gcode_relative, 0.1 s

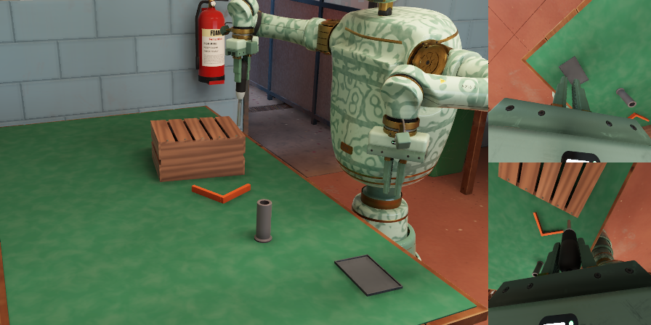R 368 -278 342, 0 0 -100, -87 -50 0, 31. L 360 454 272, 0 0 -100, 65 -76 0, 11. Base. Camera 1082 1271 741, -40 -84 -37, -91 42 2

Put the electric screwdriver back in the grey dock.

T1 G91 G1 X4.6 Y20.3 Z-0.5 A0.4 B0.2 C0.0 S0.2
T2 G91 G1 X-7.7 Y14.6 Z-3.3
